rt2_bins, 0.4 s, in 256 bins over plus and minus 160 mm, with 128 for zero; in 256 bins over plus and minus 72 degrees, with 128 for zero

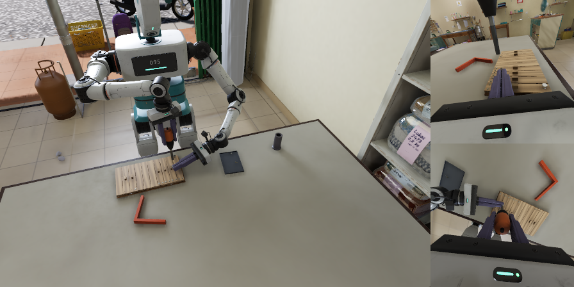R 478 -5 993, -1 0 -100, 29 -96 -1, 37. L 473 2 815, 22 -94 -25, -97 -23 0, 2. Base. Camera 1398 -36 1761, -73 18 -66, 26 97 -2

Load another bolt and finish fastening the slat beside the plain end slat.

0 128 128 128 128 128 128 200 128 133 130 128 128 129 255 128 128 128
